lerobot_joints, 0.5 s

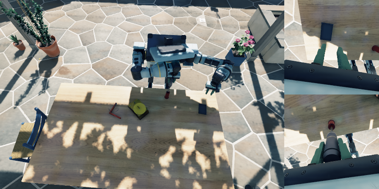R joints 137 2 -78 101 -70 99 -77, 348 66 1058, -1 0 -100, 0 -100 0, 34. L joints 122 74 -66 115 96 -107 -152, 441 395 1039, 15 0 -99, -23 -97 -3, 30. Torso joints 373. Base. Camera 1157 -151 2187, -50 -3 -86, -6 100 0
{"right_j1.pos": 136.7, "right_j2.pos": 2.1, "right_j3.pos": -77.5, "right_j4.pos": 101.4, "right_j5.pos": -70.4, "right_j6.pos": 99.0, "right_j7.pos": -77.0, "right_grip.pos": 31, "left_j1.pos": 121.5, "left_j2.pos": 74.3, "left_j3.pos": -66.1, "left_j4.pos": 114.8, "left_j5.pos": 96.1, "left_j6.pos": -106.9, "left_j7.pos": -151.9, "left_grip.pos": 27, "t1.pos": 372.9, "forward.pos": 0.0, "left.pos": 0.0, "turn_left.pos": 0.0}

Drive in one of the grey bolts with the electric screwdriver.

{"right_j1.pos": 136.9, "right_j2.pos": 12.2, "right_j3.pos": -76.8, "right_j4.pos": 107.0, "right_j5.pos": -68.4, "right_j6.pos": 100.6, "right_j7.pos": -80.8, "right_grip.pos": 22, "left_j1.pos": 121.4, "left_j2.pos": 74.3, "left_j3.pos": -66.2, "left_j4.pos": 114.9, "left_j5.pos": 96.0, "left_j6.pos": -106.8, "left_j7.pos": -151.9, "left_grip.pos": 27, "t1.pos": 373.7, "forward.pos": 0.1, "left.pos": -0.2, "turn_left.pos": 0.0}
